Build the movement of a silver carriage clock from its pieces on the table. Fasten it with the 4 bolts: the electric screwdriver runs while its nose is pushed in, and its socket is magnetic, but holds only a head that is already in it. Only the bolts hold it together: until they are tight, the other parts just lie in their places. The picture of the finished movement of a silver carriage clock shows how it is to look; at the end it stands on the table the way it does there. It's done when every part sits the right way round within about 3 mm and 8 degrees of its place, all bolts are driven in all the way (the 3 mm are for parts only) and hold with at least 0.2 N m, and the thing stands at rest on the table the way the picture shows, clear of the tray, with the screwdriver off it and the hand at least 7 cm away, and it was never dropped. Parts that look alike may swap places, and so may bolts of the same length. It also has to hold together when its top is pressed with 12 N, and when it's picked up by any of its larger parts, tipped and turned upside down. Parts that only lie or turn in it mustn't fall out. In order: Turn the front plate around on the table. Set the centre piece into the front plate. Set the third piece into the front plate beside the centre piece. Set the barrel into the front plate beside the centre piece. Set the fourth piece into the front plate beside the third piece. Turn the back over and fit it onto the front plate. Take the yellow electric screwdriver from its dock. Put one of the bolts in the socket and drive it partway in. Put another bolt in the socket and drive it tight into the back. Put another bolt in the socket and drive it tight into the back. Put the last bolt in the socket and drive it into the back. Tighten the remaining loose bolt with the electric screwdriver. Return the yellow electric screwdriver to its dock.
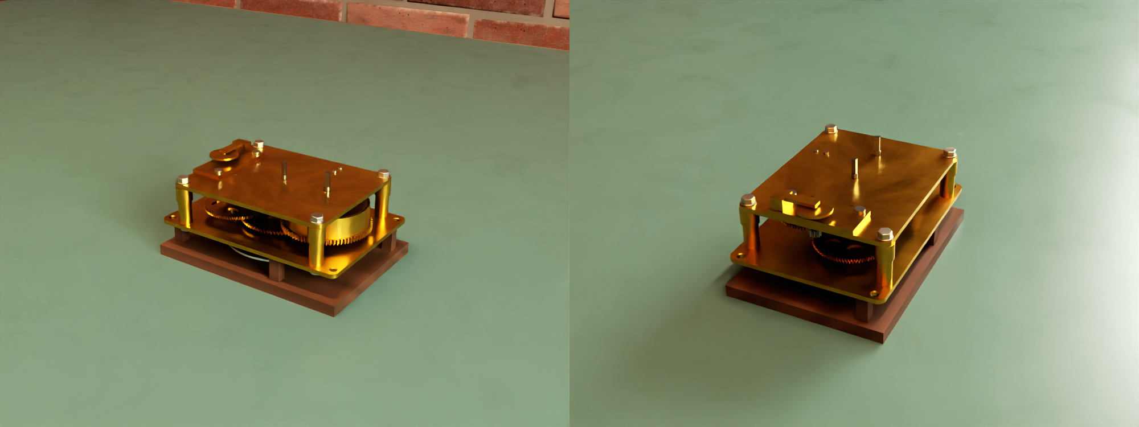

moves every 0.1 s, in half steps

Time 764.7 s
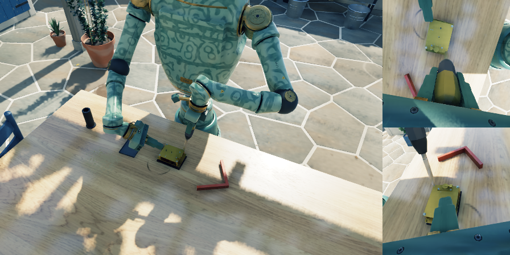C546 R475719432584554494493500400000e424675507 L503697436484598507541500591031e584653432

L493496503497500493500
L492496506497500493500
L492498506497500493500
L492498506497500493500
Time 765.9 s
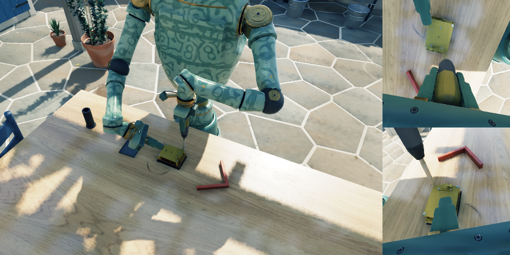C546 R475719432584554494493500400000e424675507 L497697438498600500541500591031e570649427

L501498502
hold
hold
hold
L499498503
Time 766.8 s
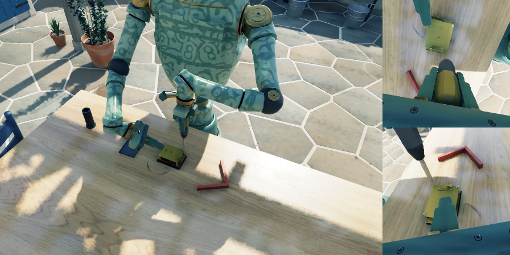C546 R475719432584554494493500400000e424675507 L497697438499600500541500591031e569649427

L501504502
L501502502
L501498502
hold
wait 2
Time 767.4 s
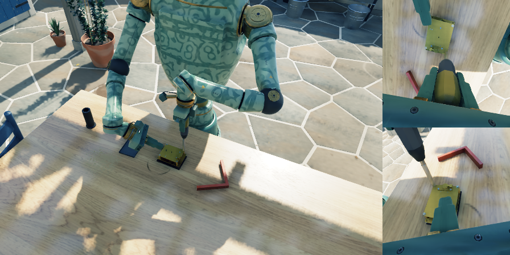C546 R475719432584554494493500400000e424675507 L497698438499600500541500591031e569649427

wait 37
R503500501
R507502501
R513508501 L501502502
R522514499 L501506502
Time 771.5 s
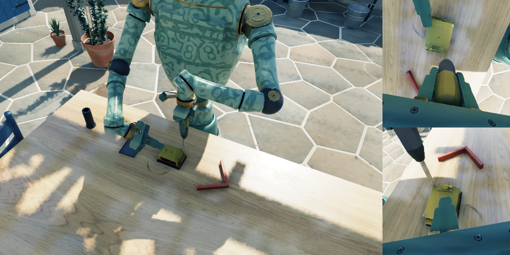C546 R477720432584554494493500400000e425675507 L497698438499600500541500591031e569649427

R531520497 L501508502
R540524497 L501510502
R542526496 L501510502
R539528498
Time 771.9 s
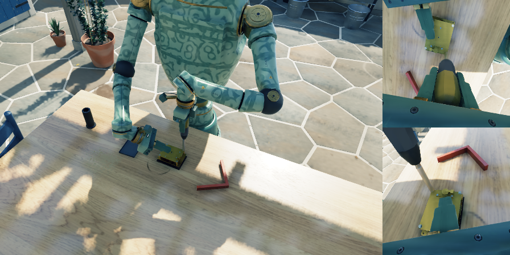C546 R483724431584554494493500400000e431676505 L497699438499600500541501591031e569650428

R530526498
R515522500
R504516500
R500512500 L501508502
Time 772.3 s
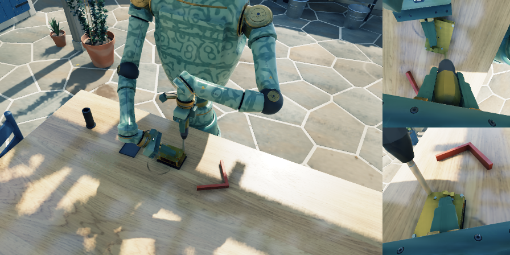C546 R488730431584554494493500400000e435677503 L497699438499600500541501591031e569650428

R500508500
R502504499
R500502500
hold
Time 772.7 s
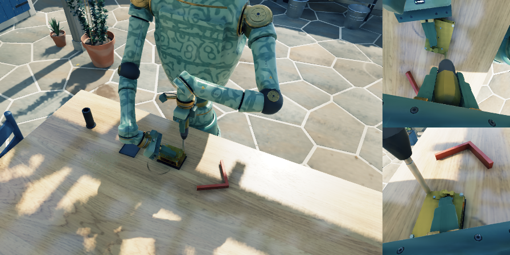C546 R489731431584554494493499400000e436676503 L497699438499600500541501591031e569650428

hold
hold
hold
hold
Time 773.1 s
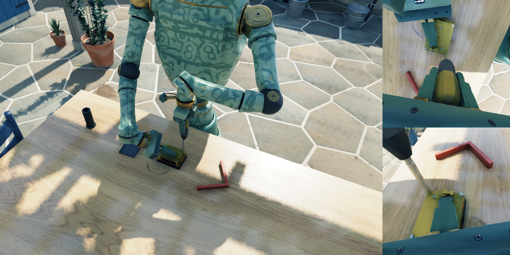C546 R488731431584554494493499400000e436676503 L497699438499600500541501591031e569650428

L501508502
hold
hold
hold
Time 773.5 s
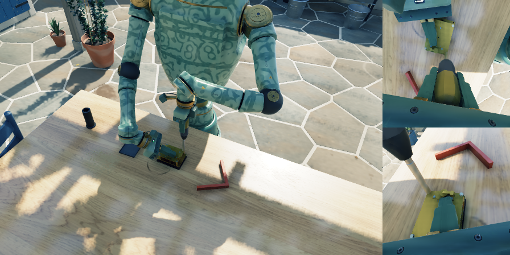C546 R488731431584554494493499400000e436676503 L497699438499600500541501591031e569650428

hold
L501508502
hold
hold
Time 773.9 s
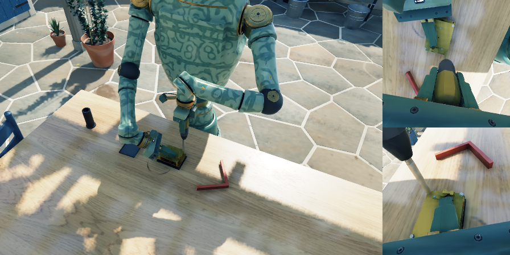C546 R488731431584554494493499400000e436676503 L497699438499600500541501591031e569651428

L500508500
hold
hold
L501508502
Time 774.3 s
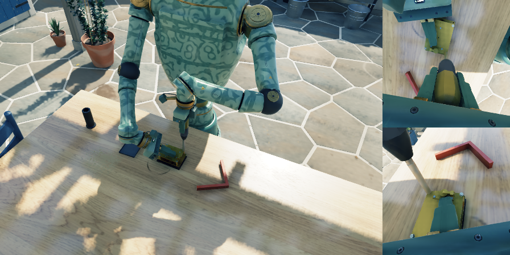C546 R488731431584554494493499400000e436676503 L497699438499600500541500591031e569651428

hold
hold
hold
L503508501
